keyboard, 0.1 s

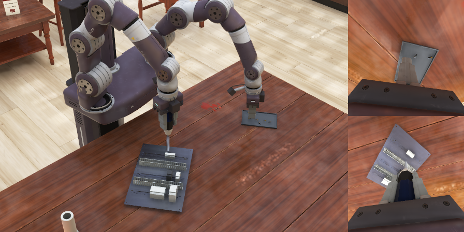R -14 1009 1179, 0 100 0, 79 0 62, 33. L 332 1171 1425, 8 100 -2, 12 1 99, 0. Base. Camera 1218, 0 64 77, 100 -1 0

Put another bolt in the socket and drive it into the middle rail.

R> x32 L> w1 q4
